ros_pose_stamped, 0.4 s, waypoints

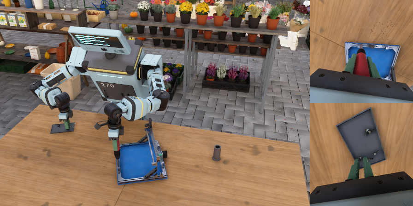R 383 -233 33, -1 -1 -100, -97 -25 1, 14. L 642 227 177, 5 1 -100, -96 -26 -5, 31. Base. Camera 1747 778 1190, -81 -25 -53, -28 96 -2
right_pose: {position: {x: 0.3832, y: -0.2334, z: 0.0331}, orientation: {x: 0.791, y: -0.612, z: 0.001, w: 0.007}}
right_gripper: {position: 0.0136}
left_pose: {position: {x: 0.6421, y: 0.2269, z: 0.1765}, orientation: {x: -0.793, y: 0.609, z: -0.017, w: 0.017}}
left_gripper: {position: 0.0312}
base: {forward: 0.0000, left: 0.0000, turn_left: 0.000}

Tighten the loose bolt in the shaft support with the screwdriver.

right_pose: {position: {x: 0.3837, y: -0.2333, z: 0.0330}, orientation: {x: 0.791, y: -0.612, z: 0.001, w: 0.007}}
left_pose: {position: {x: 0.6426, y: 0.2263, z: 0.1767}, orientation: {x: -0.793, y: 0.609, z: -0.017, w: 0.014}}
left_gripper: {position: 0.0000}
